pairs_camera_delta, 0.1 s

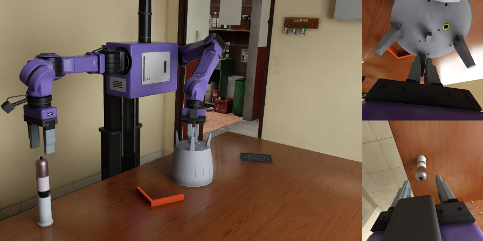R -409 77 1075, -4 96 26, 80 19 -57, 62. L 45 77 1432, -5 98 -18, 100 5 -4, 15. Base. Camera 619, 4 -97 -26

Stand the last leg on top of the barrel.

R: position x=+0 y=+0 z=+0 | L: position x=+0 y=+0 z=+1 grip=+17
